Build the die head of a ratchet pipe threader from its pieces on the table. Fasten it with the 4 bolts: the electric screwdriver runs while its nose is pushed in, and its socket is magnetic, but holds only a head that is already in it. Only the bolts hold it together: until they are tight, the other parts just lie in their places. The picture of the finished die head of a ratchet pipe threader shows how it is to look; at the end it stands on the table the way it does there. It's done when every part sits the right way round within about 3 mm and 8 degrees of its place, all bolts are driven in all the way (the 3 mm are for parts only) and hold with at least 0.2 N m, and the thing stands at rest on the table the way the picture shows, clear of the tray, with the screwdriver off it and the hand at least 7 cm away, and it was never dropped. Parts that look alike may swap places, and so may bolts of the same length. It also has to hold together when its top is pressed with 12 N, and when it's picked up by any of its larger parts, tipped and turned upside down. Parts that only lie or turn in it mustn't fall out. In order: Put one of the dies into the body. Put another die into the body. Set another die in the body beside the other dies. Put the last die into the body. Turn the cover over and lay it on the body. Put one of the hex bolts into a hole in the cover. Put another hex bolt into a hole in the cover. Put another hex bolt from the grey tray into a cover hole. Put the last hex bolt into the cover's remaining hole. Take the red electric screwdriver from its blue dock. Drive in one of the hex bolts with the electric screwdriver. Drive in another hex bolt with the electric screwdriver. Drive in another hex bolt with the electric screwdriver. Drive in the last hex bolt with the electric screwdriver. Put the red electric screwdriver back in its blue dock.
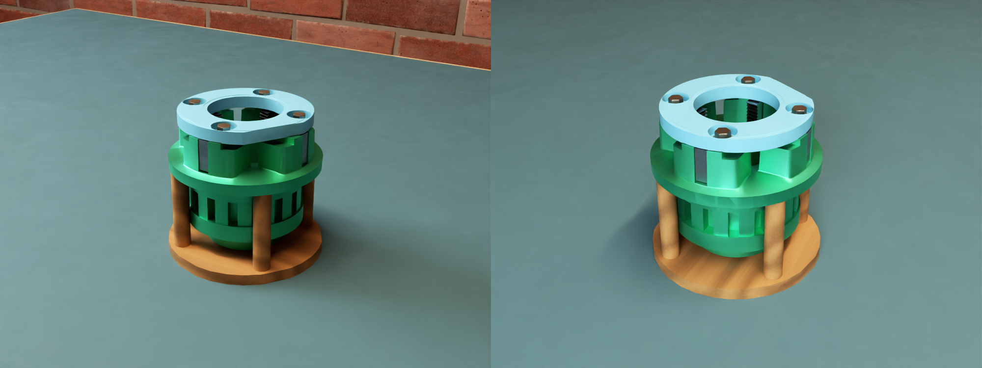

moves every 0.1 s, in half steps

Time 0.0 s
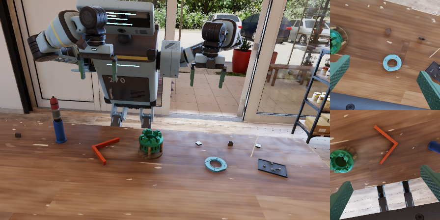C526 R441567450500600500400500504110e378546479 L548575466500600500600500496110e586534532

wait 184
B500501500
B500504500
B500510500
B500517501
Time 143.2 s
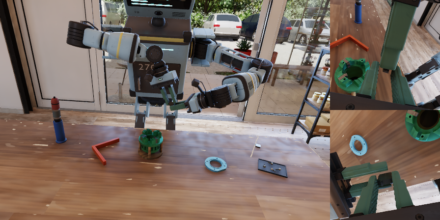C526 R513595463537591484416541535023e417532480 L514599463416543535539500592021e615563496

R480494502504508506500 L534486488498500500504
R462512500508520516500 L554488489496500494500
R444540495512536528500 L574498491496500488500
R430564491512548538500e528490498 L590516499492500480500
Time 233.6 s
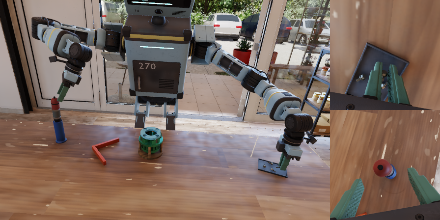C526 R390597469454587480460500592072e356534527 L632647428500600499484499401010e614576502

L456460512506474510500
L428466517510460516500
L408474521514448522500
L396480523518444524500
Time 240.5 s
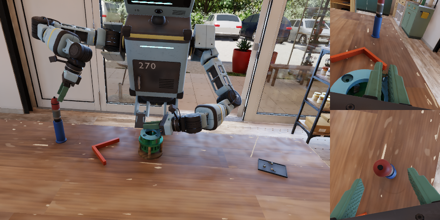C526 R390597469454587480460500592072e356533527 L484622459404522519519502598010e590606505

L500502500500496500500
L500502500
L500504500500498500500
L500504500
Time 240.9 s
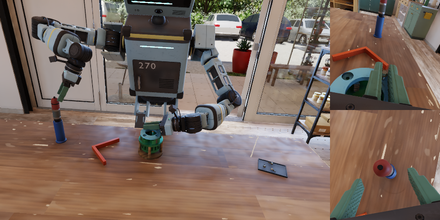C526 R390597469454587480460500592072e356533527 L484623459404522516517502598010e590607506

L500504500
hold
hold
hold
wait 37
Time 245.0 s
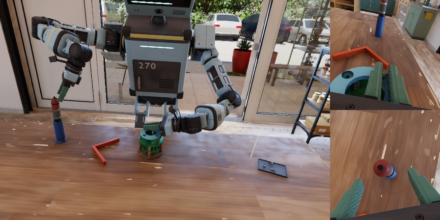C526 R390597469454587480460500592072e356533527 L484623459404522516517502599010e590607506

L500500500500500500514
L500500500500500500507
hold
hold
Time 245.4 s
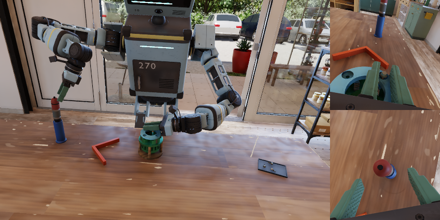C526 R390597469454587480460500592072e356533527 L484623459404522516517502599017e590607506

hold
L500498500
L500490500
L502478500
L508468498502500498500
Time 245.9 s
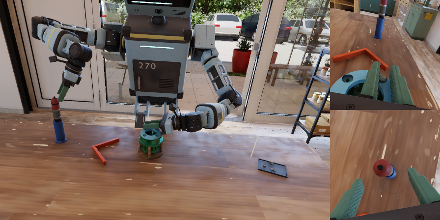C526 R390597469454587480460500592072e356533527 L484620459404522516517502599017e591606506

L518456496504500496500
L538460492506498490500
L562478489512496480500
L582498483516492472500
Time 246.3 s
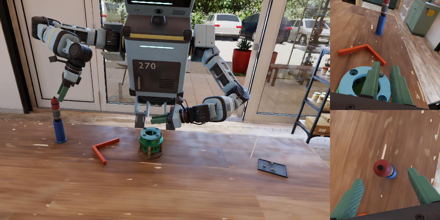C526 R390597469454587480460500592072e356533527 L494614457406531516514493599017e598599504

L596512479518490468500
L602520477520490464500
L606522475520488464500e548444503
L606520475520486464500
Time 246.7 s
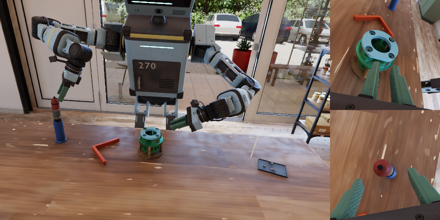C526 R390597469454587480460500592072e356533527 L513617453414550514504479598017e609588505

L604522475518484464500
L604524475518482464500
L604524477516482464500
L606522477514480464500
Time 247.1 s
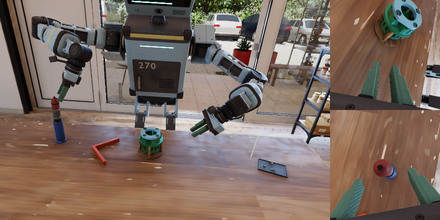C526 R390597469454587480460500592072e356533527 L539623447430571512481466592017e616580507

L606520475514478466500
L608520473512478466504
L606520475512478466500e514470502
L606520477510476464497
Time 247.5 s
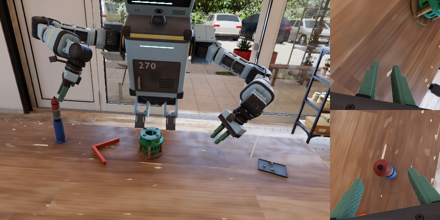C526 R390597469454587480460500592072e356533527 L562627442448585509457466584021e620574508

L608520477508474464500
L606522479506474466500
L608520477504474466500
L610518475504472466500
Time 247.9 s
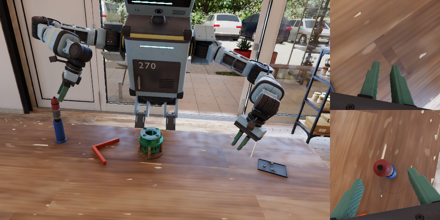C526 R390597469454587480460500592072e356533527 L586631437470595505434476571018e622570508

L608518475502472466500e502484494
L604520477500474468500
L600520477498474470500
L588526481498476474500
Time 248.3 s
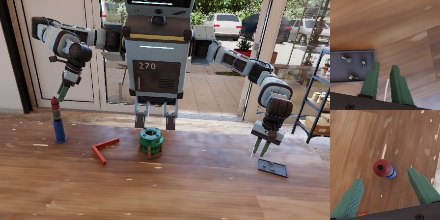C526 R390597469454587480460500592072e356533527 L608635432491600501417492556018e622568507

L564536485498484480500
L538544490498490486500
L516546496
L504538498
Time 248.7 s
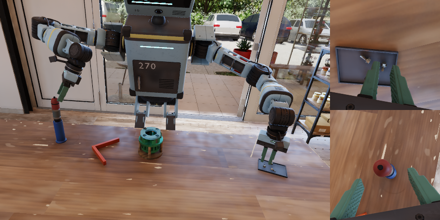C526 R390597469454587480460500592072e356533527 L615643431499600500414499550018e620571505

L500522498
L500508498
hold
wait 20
L500502500500498500503
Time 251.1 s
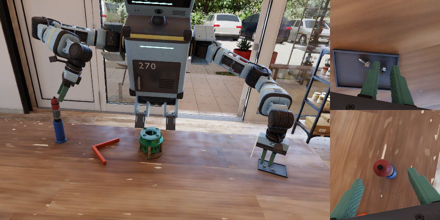C526 R390597469454587480460500592072e356533527 L615646431499600500414499551018e619572505

L500506500
L500508500500496500497
L500510500
L500512500500498500500
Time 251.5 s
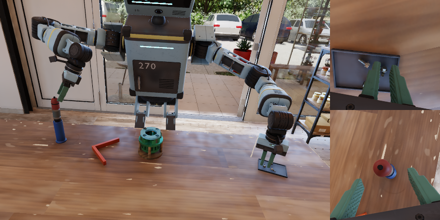C526 R390597469454587480460500592072e356533527 L615648431499600500413499549016e618573505

L500512500500498500500
L500512500
L500512500
L500510500
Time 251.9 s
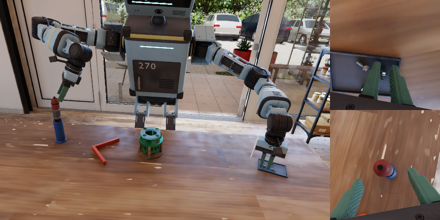C526 R390597469454587480460500592072e356533527 L615650431499600500412499548016e618574504

L500506500
hold
hold
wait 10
L500500500500500500484
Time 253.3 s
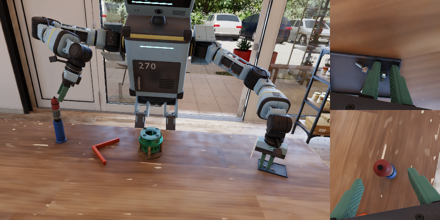C526 R390597469454587480460500592072e356533527 L615651431499600500412499548016e617574504

hold
hold
hold
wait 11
L500496500
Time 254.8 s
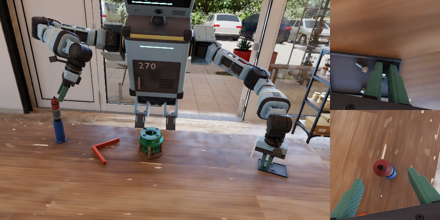C526 R390597469454587480460500592072e356533527 L615651431499600500412499548010e617574504

L500488500
L496474500
L486464502502504504500e510478502
L466460506504512510500
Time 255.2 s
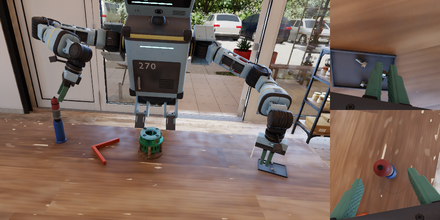C526 R390597469454587480460500592072e356533527 L613645431497600501413497550010e619572505

L440460509506520516500
L414466511508528524500
L398474513510534530500
L388478515508536532500
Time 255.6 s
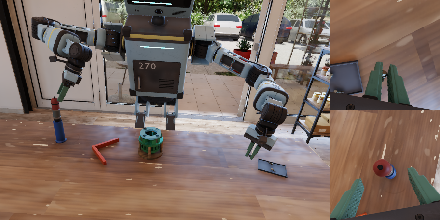C526 R390597469454587480460500592072e356534527 L597639433483598507425482564010e618571504

L386478515506536534500
L386478515504536534500e476508482
L388478513502534536500
L390474513500532536500
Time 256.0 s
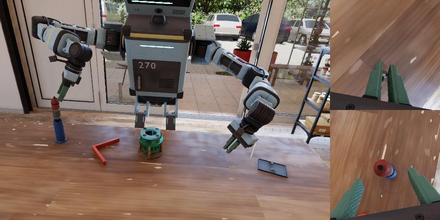C526 R390597469454587480460500592072e356533527 L570633436460590518455463581010e613573500

L390478515500532538500
L388472513498532538500
L392474513496530538500
L392472513492530540500e466522482
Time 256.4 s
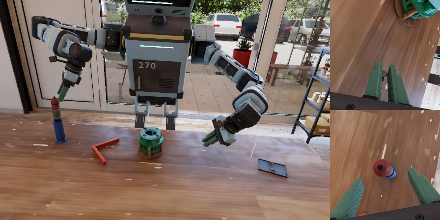C526 R390597469454587480460500592072e356533527 L546628439442577528487458590010e606578496

L392474513492528542500
L388472513490526542500
L390472513490522542500
L390472513488522542500
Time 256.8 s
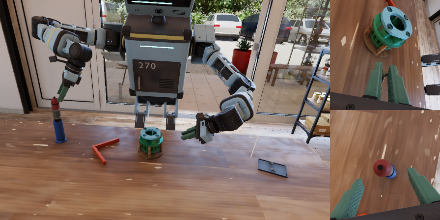C526 R390597469454587480460500592072e356533527 L522622442427558535516465592010e597584492

L390472513486520544500e448528485
L390472513484518544500
L392472513484516544500
L396474511484514542500
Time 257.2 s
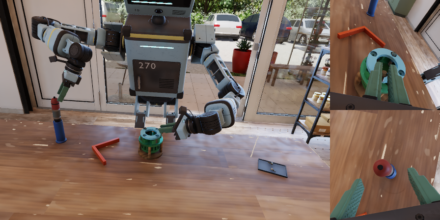C526 R390597469454587480460500592072e356533527 L499616445416537540537485592010e585591490

L406480509486510540500
L428496507488508530500
L452512507492504522500
L476522504496502512500
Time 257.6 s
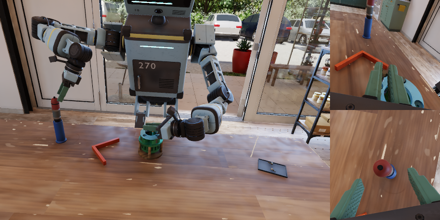C526 R390597469454587480460500592072e356533527 L485616446412523542543501590010e573596489

L492528502
L498520500
L500512500
hold
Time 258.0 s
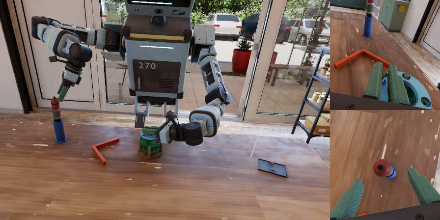C526 R390597469454587480460500592072e356533527 L484619446412522542543502590010e570598490

hold
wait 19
L500504500498500500500
L500508500496500500500
L498510502
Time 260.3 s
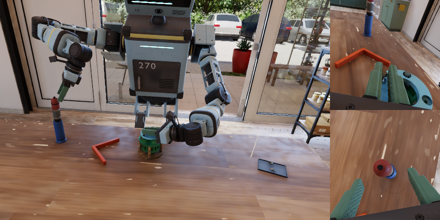C526 R390597469454587480460500592072e356533527 L485620446412523542544503590010e570598490

L498508502498498500500
L500506500500494500500
L502504498500494500500
L502502498500494500500
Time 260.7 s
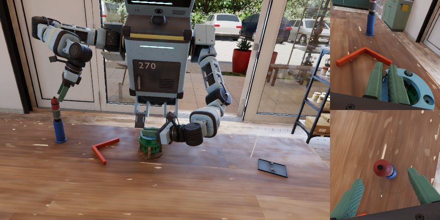C526 R390597469454587480460500592072e356533527 L484622446411523539541503591010e571599491

L500500500500494500500
L500502500500494500500
L500502500500496500500
L500502500500496500500
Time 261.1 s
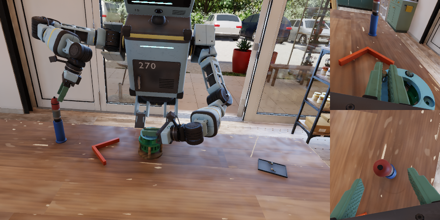C526 R390597469454587480460500592072e356533527 L484622446409523535537503593010e573600493

L500502500500494500500
L500502500500494500500
L500500500500496500500
L500500500500496500500
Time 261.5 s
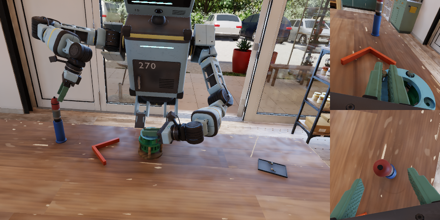C526 R390597469454587480460500592072e356533527 L484622446408523532533503594010e575602494

L500500500500494500500
L500502500500494500500
L500504500500496500500
L500504500500496500500
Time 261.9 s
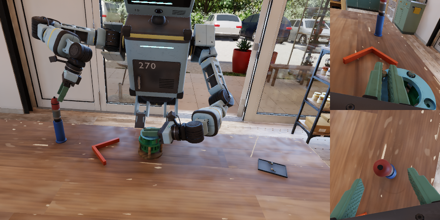C526 R390597469454587480460500592072e356533527 L484623446407523528530504595010e576603495

hold
L500502500
L500504500
hold
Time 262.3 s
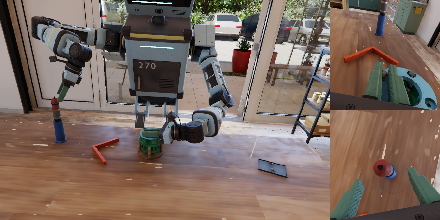C526 R390597469454587480460500592072e356533527 L484623446407523527529504596010e577603496

hold
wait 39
L500500500500500500515
L500500500500500500507
hold
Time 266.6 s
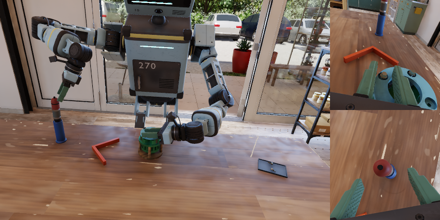C526 R390597469454587480460500592072e356533527 L484623446407523527529503596021e577603496

hold
hold
L500498500
L502490500e508490494
L504476498
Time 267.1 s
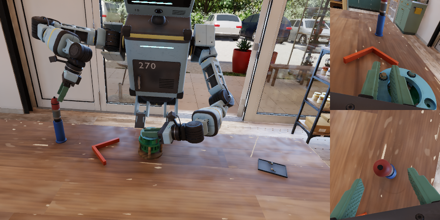C526 R390597469454587480460500592072e356533527 L484622446407523527529503596017e577602496

L512464496500500498500
L522456498496502496500
L542462494492502490500
L566482493488502484500
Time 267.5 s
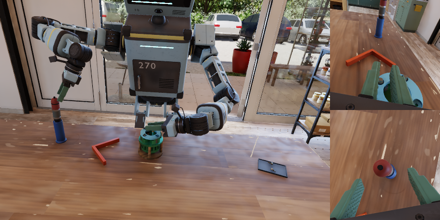C526 R390597469454587480460500592072e356533527 L489614445408528527530505595017e583598494

L588502489482502480500
L604516489480504478500
L608520487480504476500
L610522487480506474500
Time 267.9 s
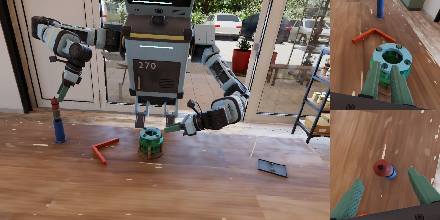C526 R390597469454587480460500592072e356533527 L510617443414546524533513594017e596592497

L610522489480506474500e556464513
L612522489480506474500
L610522489480508474500
L610522487480508472500
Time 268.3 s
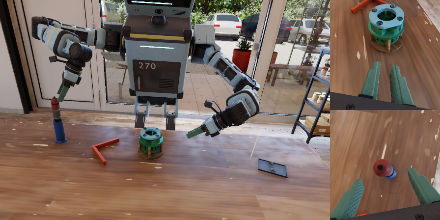C526 R390597469454587480460500592072e356533527 L531621441424562520539519590017e607585500

L610522487482508472500
L612520485482508474500
L610520485482510474504
L610520487484510472500e526470512
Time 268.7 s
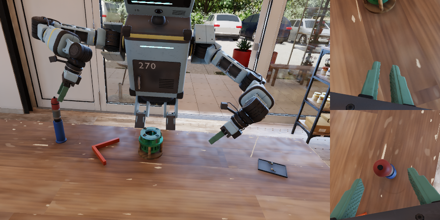C526 R390597469454587480460500592072e356533527 L555625438439578514549522584017e614580503

L610520487484510472497
L610518485484510472500
L610518485484510472500
L610516485486510472500
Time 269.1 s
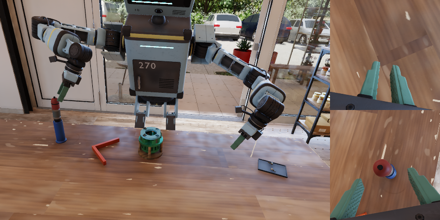C526 R390597469454587480460500592072e356533527 L582630434460591507561520577019e618575506

L614518487486512470500
L614516487486512470500
L610516487488510472500e512482506
L606518487490510472500
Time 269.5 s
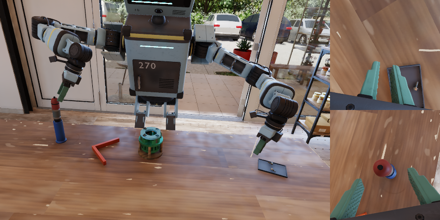C526 R390597469454587480460500592072e356533527 L607633432481598501570513570019e621572508

L588526489490510476500
L564538491492508482500
L540546494496504488500
L516546496498502494500
